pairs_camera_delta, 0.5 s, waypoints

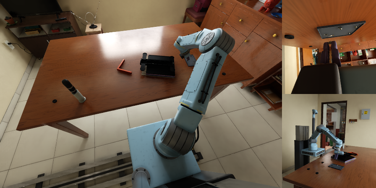R 391 -296 877, 58 28 77, -29 -81 51, 6. Base. Camera 649, 0 -54 -84

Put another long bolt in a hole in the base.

position x=-46 y=+17 z=-25 rotation rx=+0.0 ry=+11.4 rz=+36.1 grip=-6 | base forward=+0 left=+0 turn_left=+0.0
